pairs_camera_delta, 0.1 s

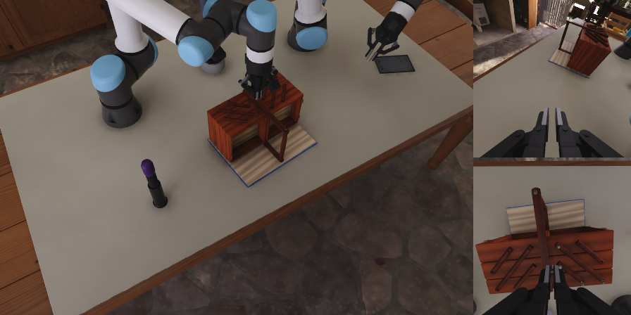R 65 -204 1179, 0 55 84, -87 42 -27, 5. L 491 -375 1381, -54 81 23, -81 -57 11, 10. Camera 1119, 0 -55 -83

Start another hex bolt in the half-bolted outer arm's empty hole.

R: position x=-46 y=+20 z=-9 rotation rx=-0.4 ry=-0.3 rz=+0.2 grip=-5 | L: position x=+38 y=-17 z=+29 rotation rx=+9.2 ry=+0.9 rz=-7.7 grip=+1
